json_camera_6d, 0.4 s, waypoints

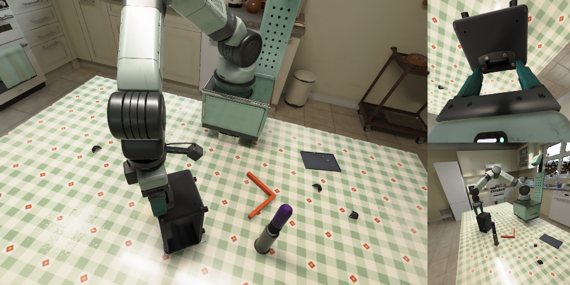R -131 117 480, -8 70 70, 36 68 -64, 74. Camera 651, 9 -71 -70
{"arm": {"position": [-0.131, 0.117, 0.480], "rotation": [0.928, -0.205, 0.310, 0.363, 0.679, -0.638], "gripper": 0.074}}

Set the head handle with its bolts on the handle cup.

{"arm": {"position": [-0.130, 0.119, 0.482], "rotation": [0.925, -0.210, 0.317, 0.371, 0.683, -0.629], "gripper": 0.071}}
